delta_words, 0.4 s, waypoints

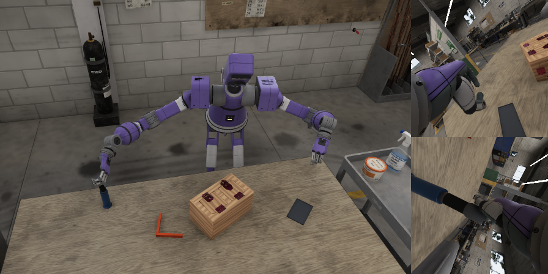R -526 1163 1036, -76 34 -55, 61 7 -79, 0, tips 63 96 80, 23 80 105, 5 84 111, -13 78 106. L 567 1090 1107, -14 94 -31, 39 34 86, 7, tips 17 -31 106, 18 -63 108, 7 -43 74, -10 -40 66. Base. Camera 1386, 2 64 77, 100 -3 0

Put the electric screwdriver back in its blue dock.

R right 1 up 63 near 1 tipaway 0t500500500i500500500m500500500r500500500 L open 1t500500500i500500500m500500500r500500499 B500500500
